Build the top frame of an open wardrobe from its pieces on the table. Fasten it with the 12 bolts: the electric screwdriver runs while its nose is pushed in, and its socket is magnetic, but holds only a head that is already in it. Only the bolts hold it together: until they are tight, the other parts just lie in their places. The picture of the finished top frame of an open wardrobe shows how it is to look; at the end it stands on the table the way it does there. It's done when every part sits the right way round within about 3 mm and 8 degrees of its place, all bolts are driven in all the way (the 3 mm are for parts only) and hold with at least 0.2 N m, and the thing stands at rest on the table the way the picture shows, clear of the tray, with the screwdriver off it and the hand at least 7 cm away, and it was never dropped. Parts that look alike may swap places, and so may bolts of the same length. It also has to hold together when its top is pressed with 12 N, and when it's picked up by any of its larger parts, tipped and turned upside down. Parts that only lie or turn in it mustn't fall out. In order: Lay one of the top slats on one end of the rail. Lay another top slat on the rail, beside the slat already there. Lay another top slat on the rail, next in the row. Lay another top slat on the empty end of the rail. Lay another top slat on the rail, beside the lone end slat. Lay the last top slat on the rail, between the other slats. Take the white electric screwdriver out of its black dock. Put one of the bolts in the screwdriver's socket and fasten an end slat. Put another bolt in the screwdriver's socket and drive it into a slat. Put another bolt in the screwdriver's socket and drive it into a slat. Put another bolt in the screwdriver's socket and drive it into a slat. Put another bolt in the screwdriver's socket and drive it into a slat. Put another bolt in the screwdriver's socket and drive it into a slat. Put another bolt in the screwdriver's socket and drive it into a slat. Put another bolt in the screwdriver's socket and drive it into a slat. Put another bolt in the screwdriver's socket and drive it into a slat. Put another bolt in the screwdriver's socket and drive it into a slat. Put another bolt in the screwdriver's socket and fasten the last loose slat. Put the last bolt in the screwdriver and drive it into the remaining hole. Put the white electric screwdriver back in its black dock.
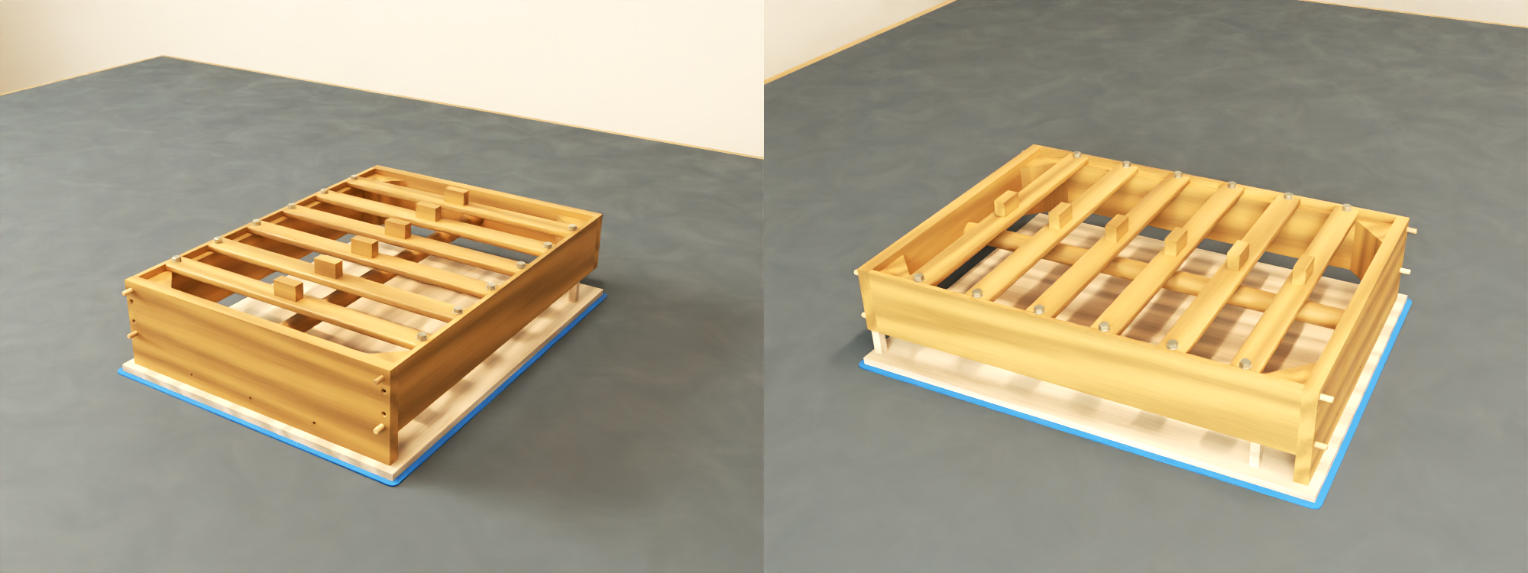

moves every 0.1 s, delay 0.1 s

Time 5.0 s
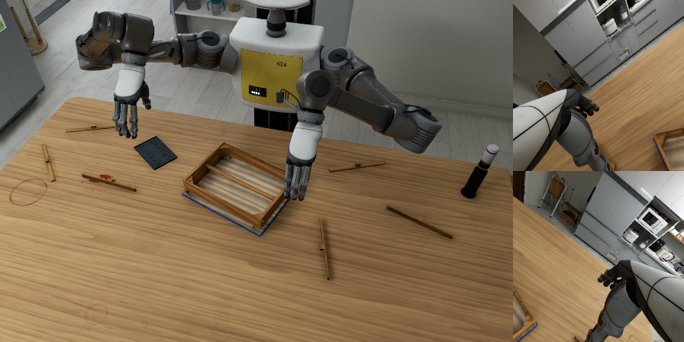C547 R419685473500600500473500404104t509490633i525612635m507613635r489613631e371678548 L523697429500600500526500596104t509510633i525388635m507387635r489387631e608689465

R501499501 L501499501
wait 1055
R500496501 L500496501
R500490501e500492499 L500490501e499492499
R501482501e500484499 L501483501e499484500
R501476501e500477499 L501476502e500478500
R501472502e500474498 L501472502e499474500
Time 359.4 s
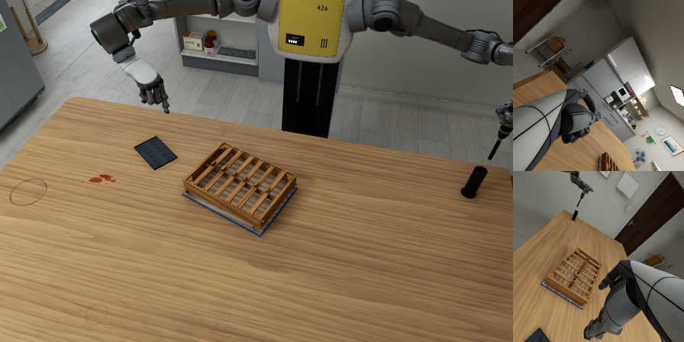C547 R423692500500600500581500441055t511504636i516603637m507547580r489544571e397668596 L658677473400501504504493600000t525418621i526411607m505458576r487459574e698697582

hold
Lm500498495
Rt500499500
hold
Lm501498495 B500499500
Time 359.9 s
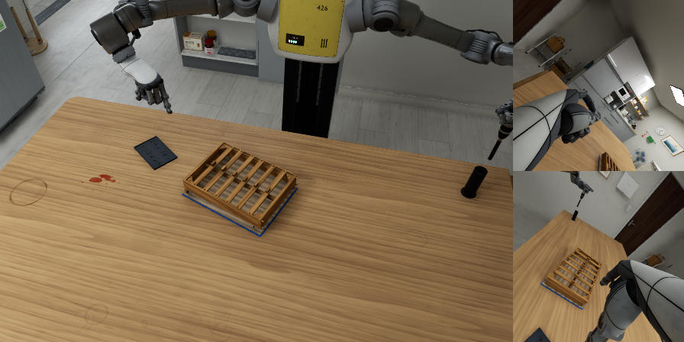C547 R423692500500600500581500441072t509490633i516609635m507547580r489544571e397668596 L658677473400501504504493600000t525418621i526411607m505458576r487459574e698697582

Li499508499 B501494500
B502487500
Lr500499496 B503479500
Lm500498495 B504471500
B505464500
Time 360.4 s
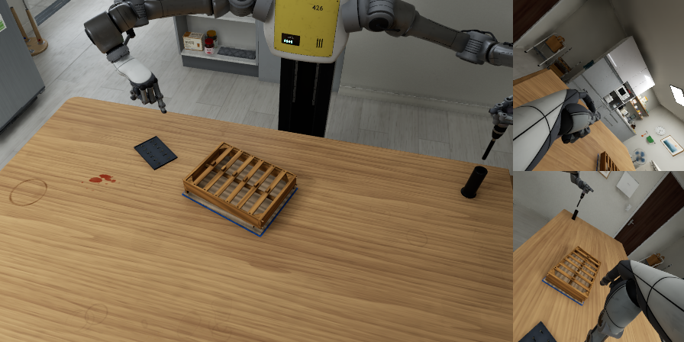C547 R418692501500600500581500441072t509490633i516609635m507547580r489544571e392668596 L652677474400501504504493600000t525418621i525411607m505458575r487459573e693697582

Lr500499496 B506457500
Lm500498495 B507451500
B508445501
Lr500499496 B509441501
L499498502m501498494 B510436500
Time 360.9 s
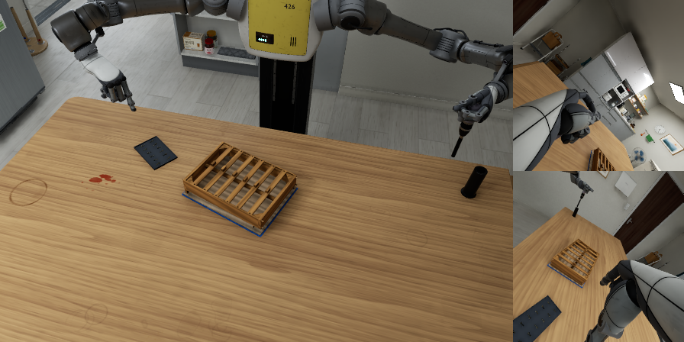C547 R393692504500600500581500441072t509490633i516609635m507547580r489544571e369668599 L628677477400501504504493600000t525418621i525412607m505459575r487459573e671697585

B510432500
Li499508499 B510429500
Lr500499496 B510427500
B511425500
B511425500
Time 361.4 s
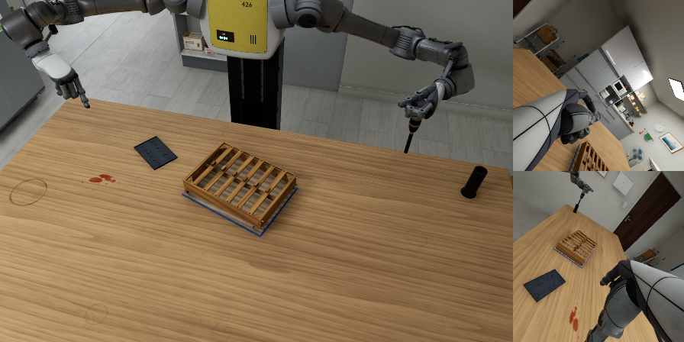C547 R357692508500600500581500441072t509490633i516609635m507547580r489544571e334668603 L592677482400501504504493600000t525418621i525412606m505459574r487460572e635697590

B511425500
B511426500
B511427501
B510430500
Li500508499 B509434500
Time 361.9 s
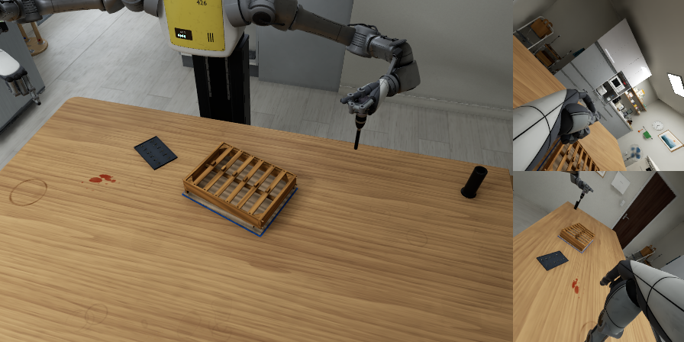C547 R319692513500600500581500441072t509490633i516609635m507547580r489544571e296668607 L554677486400501504504493600000t525418621i525412606m505459574r487460572e597697594

B509438500
B509443501
Li499508499 B508448500
B506455500
B505461500
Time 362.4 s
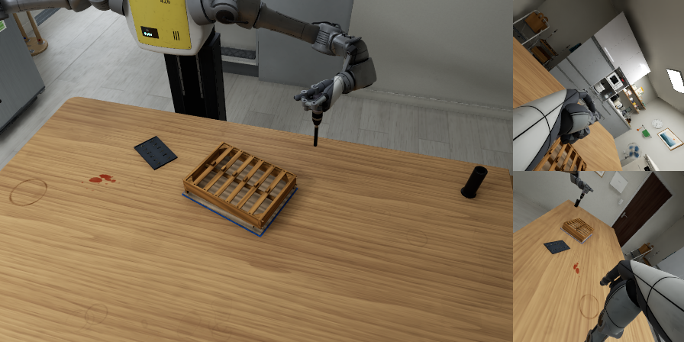C547 R289692516500600500581500441072t509490633i516609635m507547580r489544571e265668611 L524677490400501504504493600000t525418621i526412606m505459574r487460572e566697598

B505468500
B504475500
B503483500
B501491500
hold
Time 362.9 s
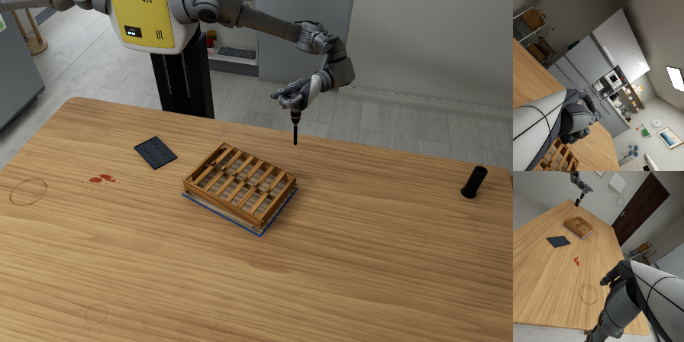C547 R275692518500600500581499441072t509490633i516609635m507547580r489544571e249668613 L510677492400501504504493600000t525418621i526413605m505459574r487460572e551697600

Li499507499
hold
hold
hold
Li499507499
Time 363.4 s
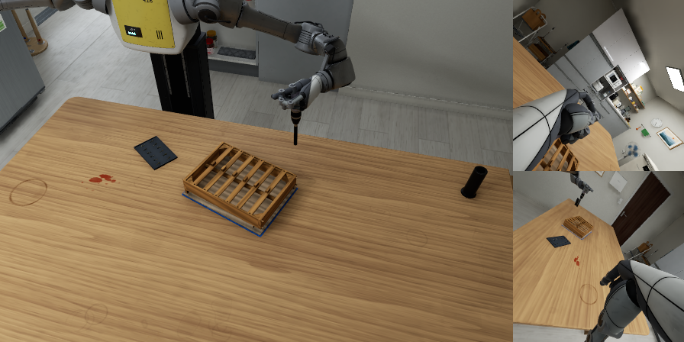C547 R275692518500600500581500441072t509490633i516609635m507547580r489544571e249668613 L510677492400501504504493600000t525418621i525413605m505460574r487460572e550697600

hold
hold
Li500507499
hold
hold
Li499507499
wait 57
Rt500502501i500501500
R506502501t501506501i500498500 L493497503500502499500
R516506501500501500500i500496500 L483495505500504500500
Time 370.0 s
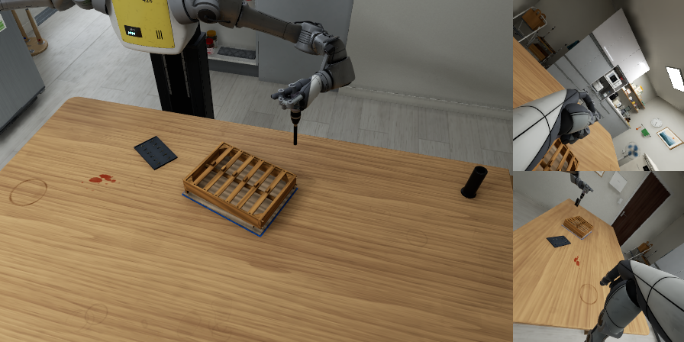C547 R275692518500600500581500441072t509490633i516609635m507547580r489544571e249668613 L510677492400501504504493600000t525418621i526413604m505460574r487460572e550697600

R528513501500502500500t501507500i500493500 L470492507499508500500r500499496
R539518500500503499500t501507500i500492500 L459490509499511500500e494513485
R546521499500503499500i500491500 L451489511499513500500
R548522499500503499500t500500499i500493499 L448489512500514501500
R550522500500503499500t501502500 L447489512500514500500
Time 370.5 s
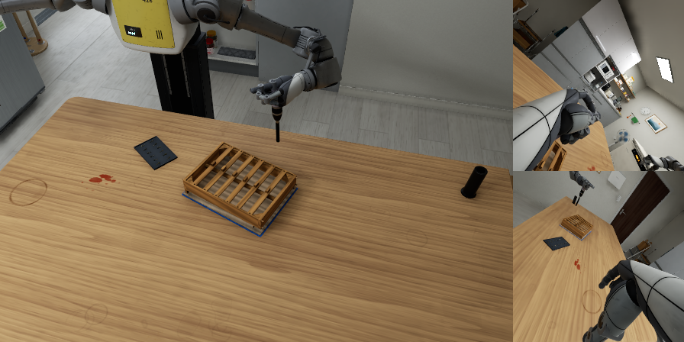C547 R291699517500600500579500439055t510501634i517598636m507547580r489544571e249672612 L494674496402500519519494598000t525418621i526413604m505460574r487460571e548701595

R551522500500503499500t501504500i500495496 L448488512499514500500
R552522500500503499500i500495495 L447488511499514501500e490510470
R551522499500503499500t501504500i500496495 L447488511499514501500
R550522499500503499500t501504499i500496495 L447489511499514500500
R551522499500503499500t501504498i500496495 L447488512499514500500
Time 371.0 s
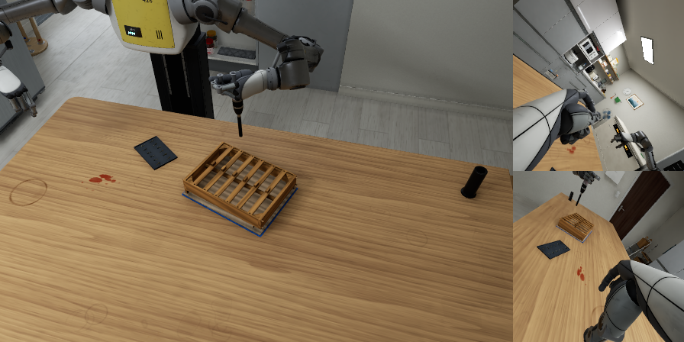C547 R317711516501600502575500434046t511505634i517588630m507547580r489544571e252681603 L467669502410498543543495590000t525418621i526413604m505460574r487461571e544704582

R550522499500503499500t501505496i500495495 L447488512500514501500
R550523499499503499500t501504495i500495497 L445488512500513501500m500498494
R550523499499503499500t501504495i500495499 L446488512500513501500
R550522499500503499500t501504495i500496500 L450488512500512500500
R551522499500503499500t501505495i500495500 L458490511500510500500r500499496e483496467
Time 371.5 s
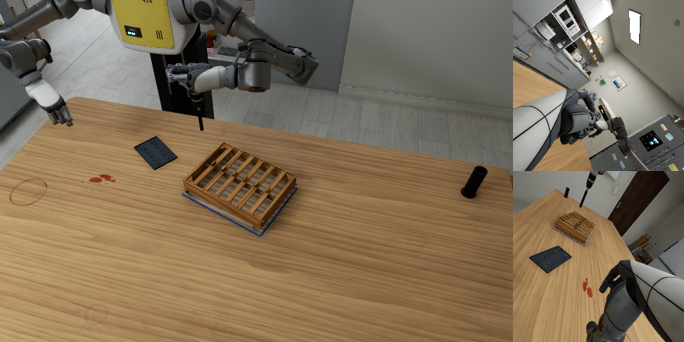C547 R344723515502600502572500430035t513513628i517580624m507547580r489544571e262695590 L440663509424497565565497576000t525418621i526413604m505460573r487461571e537704563

R550521499499503499500t501504496i501495500 L469492508499507500500
R550522500499503500500t501504497i501495500 L482495505499504500500
R550523500500503500500t501504499i501495500 Lm500497494
R550523499500504500500t501504500i501495500
R550523499499503499500t500504500i500495500
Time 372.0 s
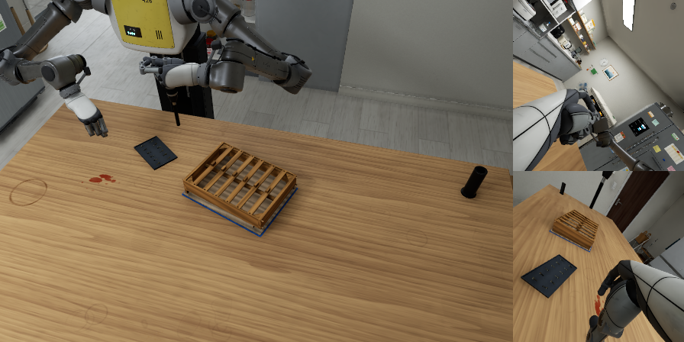C547 R370734514503600503568500426024t515520622i518573624m507547580r489544571e279709576 L427661512433496574574497567000t525418621i526413604m505461573r487461570e531703552

R550523499499503500500t501504500i500495500 L499499502
R550523500499503500500t501505500i500495500
R549522500499503500500t501505500i501495500
R547521500499503500500t501505500i501495500
R540517500499503500500t501505500i501495500
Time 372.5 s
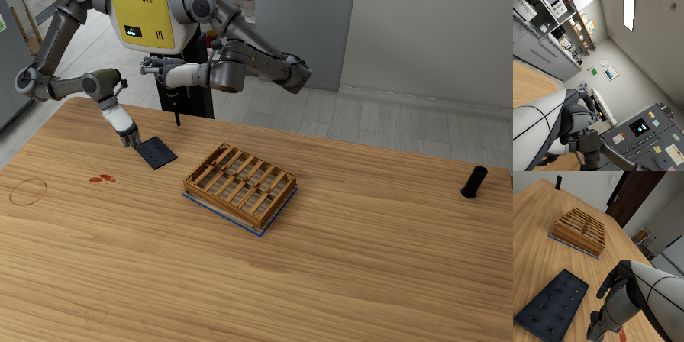C547 R396746513503600503563500423013t516527622i519565624m507547580r489544571e301722567 L427661512433496574574497567000t525418621i526413604m505461572r487461570e531703553

R529513500t501505500i500497500
R516507500t501505500
Rt501505500
Rt501505500
Rt501505500
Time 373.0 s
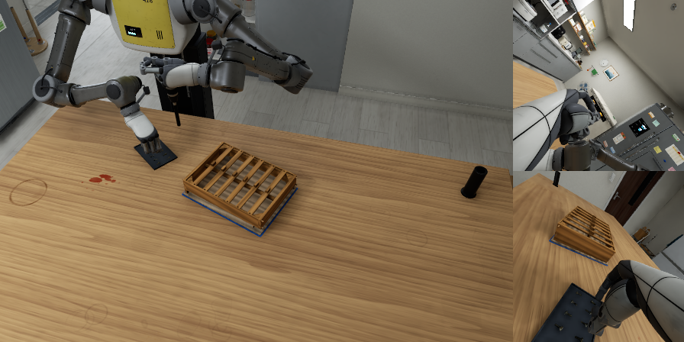C547 R410752513503600502561500421004t517534622i519561624m507547580r489544571e314726565 L427661512432496574574497568000t525418621i526413604m505461572r487461570e531703553

Rt501505500
Rt500502499i500497498
Rt500505498i501493497m500500498r500500498
Rt500501500i500500501m500501501r500500501
Ri500502501r500500501
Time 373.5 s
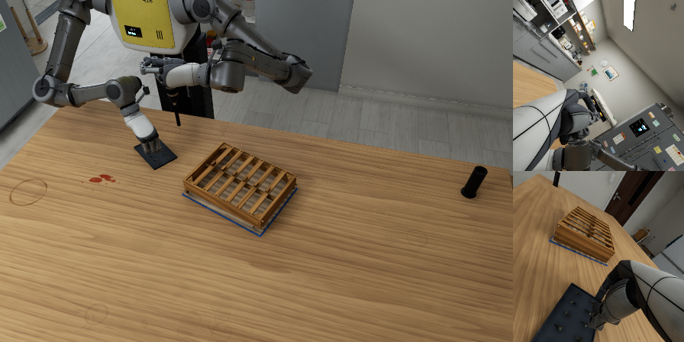C547 R409752512503600502561499421000t518540621i519558622m507546579r489544571e313727565 L427661512432496574574497568000t525418621i526413604m505461572r487461570e531703553

hold
hold
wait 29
R500500501
R500505501500501499500
R500511502500503499500
